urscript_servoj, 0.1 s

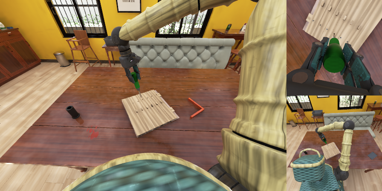R joints 140 20 48 106 -49 -79 30, 650 -64 210, -8 -22 -97, -48 86 -16, 36. Torso joints 456. Base. Camera 131 -17 549, 71 -14 -69, -20 -98 0
servoj([2.4517, 0.3510, 0.8376, 1.8459, -0.8474, -1.3723, 0.5231])
rq_move(174)
set_torso([0.456])
set_base([0.000, 0.000, 0.0000])

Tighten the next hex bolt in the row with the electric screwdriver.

servoj([2.4650, 0.3458, 0.8230, 1.8507, -0.8376, -1.3591, 0.5779])
rq_move(255)
set_base([0.000, 0.000, 0.0002])
